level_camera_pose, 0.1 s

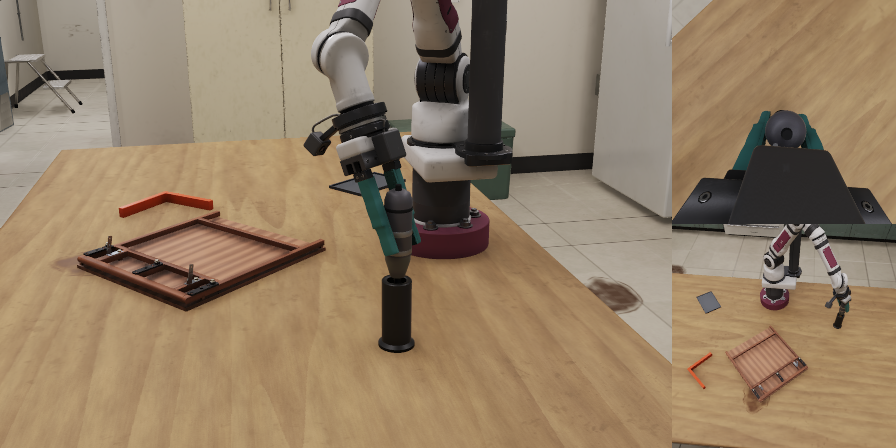R 74 347 938, 30 92 -27, -67 0 -75, 36. Camera 1254, -1 33 95, 100 2 0
R519587484530592473433500425036

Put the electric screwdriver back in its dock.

R518588484530592473433500425000
